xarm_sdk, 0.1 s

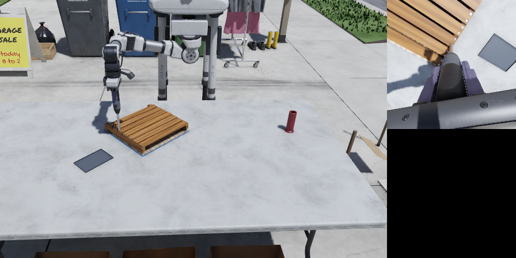R 679 -359 982, -1 0 -100, 100 -4 -1, 34. Base. Camera 2082 -106 1727, -84 7 -54, 6 100 2
arm.set_servo_cartesian([679.3, -359.5, 981.9, -179.6, 0.3, 87.6])
arm.set_gripper_position(261)
base.move(0.0, 0.0, 0.0)

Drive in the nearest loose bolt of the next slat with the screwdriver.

arm.set_servo_cartesian([676.4, -362.0, 992.6, -179.8, 0.2, 87.6])
arm.set_gripper_position(158)
base.move(-0.1, 0.2, 0.0)
